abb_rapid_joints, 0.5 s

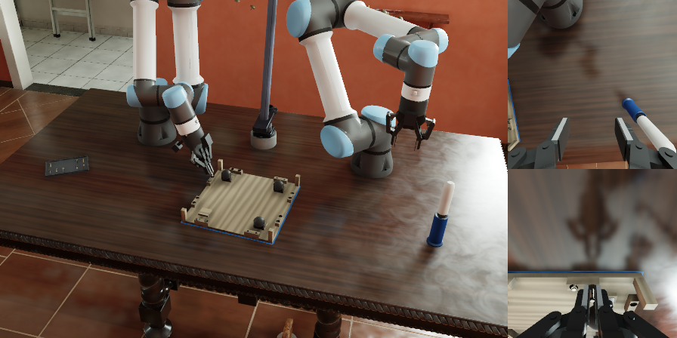R joints 15 -6 151 153 69 -68, 301 -126 58, 4 38 -92, -100 9 -1, 6. L joints -46 -35 124 89 90 -51, 329 504 276, 0 0 -100, 9 100 0, 56. Camera 1724 401 1075, -80 -20 -56, -25 97 1
T_ROB_R: MoveAbsJ [15.4,-6.3,151.1,153.2,69.2,-67.8], vmax, fine, tool0;
T_ROB_R: g_MoveTo 6.1;
T_ROB_L: MoveAbsJ [-46.0,-34.8,124.1,89.3,89.8,-51.1], vmax, fine, tool0;
T_ROB_L: g_MoveTo 55.7;

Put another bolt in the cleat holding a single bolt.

T_ROB_R: MoveAbsJ [15.2,-3.7,152.0,156.6,69.1,-68.0], vmax, fine, tool0;
T_ROB_R: g_MoveTo 0.3;
